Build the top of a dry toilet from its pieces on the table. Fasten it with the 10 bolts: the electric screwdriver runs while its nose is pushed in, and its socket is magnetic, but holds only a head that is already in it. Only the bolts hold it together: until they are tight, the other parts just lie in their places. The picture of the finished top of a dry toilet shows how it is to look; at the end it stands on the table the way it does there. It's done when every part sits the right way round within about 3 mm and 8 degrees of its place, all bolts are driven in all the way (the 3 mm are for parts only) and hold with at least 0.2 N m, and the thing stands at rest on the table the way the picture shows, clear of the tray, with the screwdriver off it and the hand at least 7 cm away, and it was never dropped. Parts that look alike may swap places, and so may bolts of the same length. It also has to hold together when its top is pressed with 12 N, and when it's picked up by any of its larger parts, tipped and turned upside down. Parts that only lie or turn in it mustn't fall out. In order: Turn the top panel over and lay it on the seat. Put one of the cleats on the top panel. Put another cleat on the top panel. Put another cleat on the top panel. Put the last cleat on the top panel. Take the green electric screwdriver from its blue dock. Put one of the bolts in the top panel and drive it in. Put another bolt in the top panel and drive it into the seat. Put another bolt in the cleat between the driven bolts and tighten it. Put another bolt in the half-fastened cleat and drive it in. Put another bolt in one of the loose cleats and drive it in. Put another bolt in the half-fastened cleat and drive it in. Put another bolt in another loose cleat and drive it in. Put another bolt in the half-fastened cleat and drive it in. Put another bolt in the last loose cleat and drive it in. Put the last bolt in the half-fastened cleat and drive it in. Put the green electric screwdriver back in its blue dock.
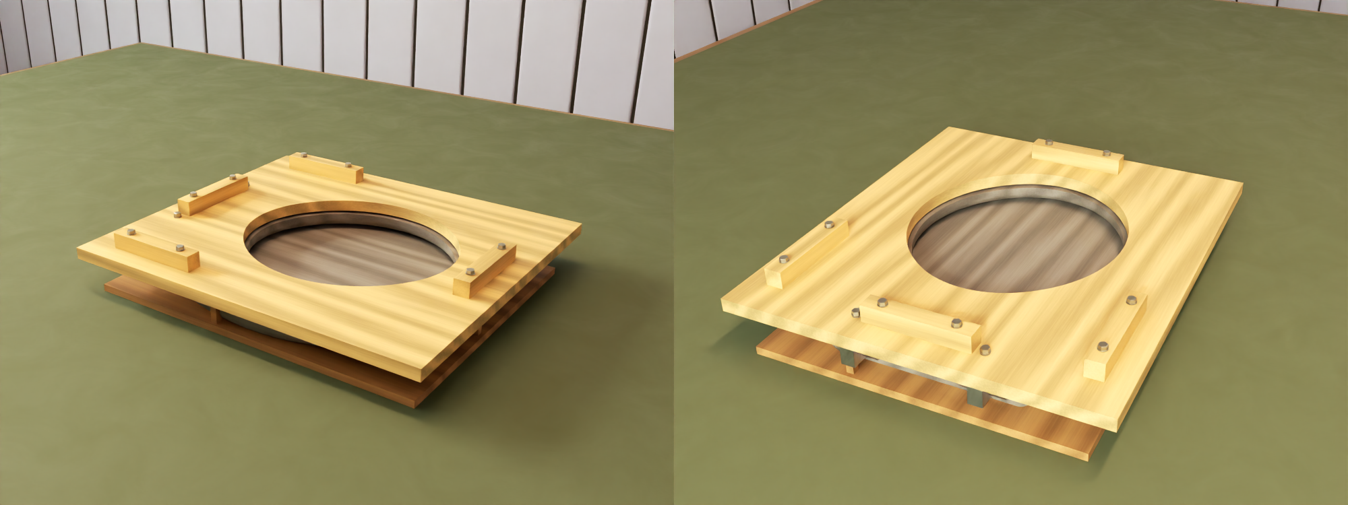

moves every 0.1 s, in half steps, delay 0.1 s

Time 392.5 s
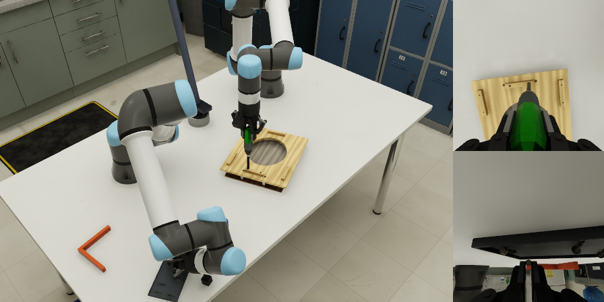C541 R448794460430557543447500415006 L514746558499600499415500552030

R509450530490504493500 L500506500
R515466551486508488500
R519478567480510482500
R522482578475512480500 L500506500
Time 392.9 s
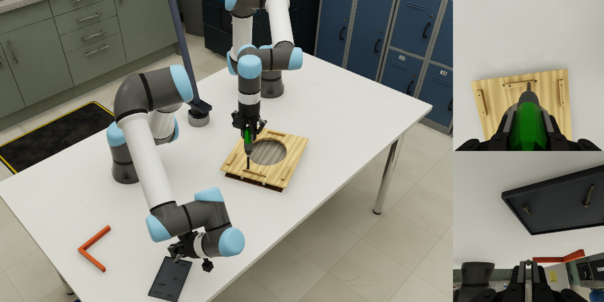C541 R450784468436565541444496417006 L514747558499600499415500552030

R523484583473512479500
R523486588474512477500
R522488582474512477500 L502506501
R522488582474512477500 L502508501
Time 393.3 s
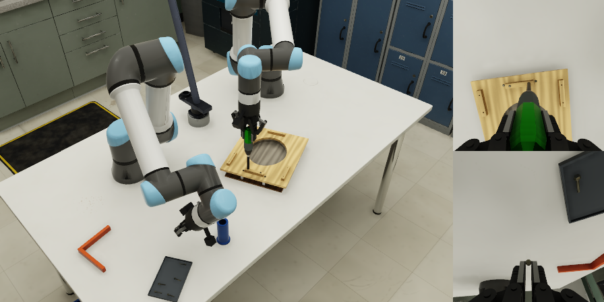C541 R454781484449580532437491423006 L514747558499600499415500552030

R522488582473512479500 L500508500
R522488585473512479500
R524488586474512477500
R525488584474512477500
